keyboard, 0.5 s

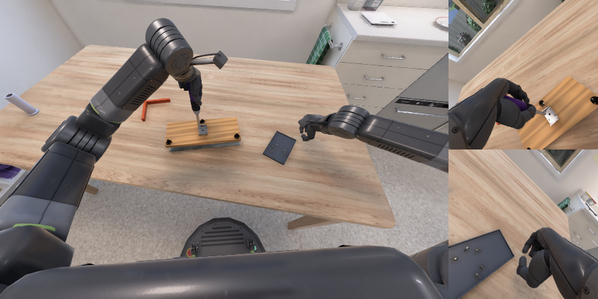R 324 500 383, -1 100 0, 7 0 100, 1, tips 17 36 106, 18 59 108, 7 44 74, -10 40 66, -21 39 60. L -97 352 424, -3 100 -7, -2 -7 -100, 15, tips 29 -33 122, 24 -61 125, 6 -67 126, -11 -43 56, -22 -42 51. Base. Head -3 53. Camera 556, 0 85 53, 100 0 0

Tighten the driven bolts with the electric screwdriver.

L> d1 f3 z25 thumb -18 16 2 index 0 -13 0 middle 1 -6 -1 ring 1 2 10 little 0 1 6
